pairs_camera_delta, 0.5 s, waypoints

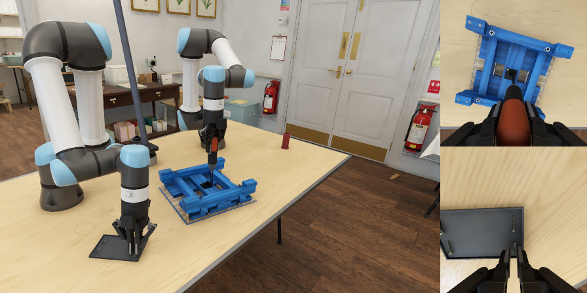R -252 291 807, -7 97 21, 99 9 -9, 10. L -28 -1 1056, -3 93 37, 68 -25 69, 36. Camera 624, 4 -92 -38

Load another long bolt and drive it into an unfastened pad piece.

R: position x=-2 y=+6 z=+2 rotation rx=+0.0 ry=+0.0 rz=+0.0 | L: position x=+0 y=+4 z=+3 rotation rx=+0.1 ry=-0.1 rz=+0.2 grip=-35
